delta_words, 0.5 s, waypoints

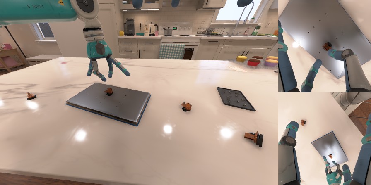R 71 -38 181, 0 100 0, -100 0 8, 126, tips 0 -73 123, 96 0 108, 0 72 123, -96 0 108. L -130 156 346, 12 99 -5, -33 -1 -94, 22, tips 0 17 123, 96 0 109, 0 -17 123, -92 0 112. Base. Camera 255, 0 56 83, 100 0 0

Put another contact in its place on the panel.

R right 22 near 7 cw 4t500500500i499500501r500500500 L right 33 away 7 cw 4 close 1t500500500i500500500m500500500r497500497 B501505444
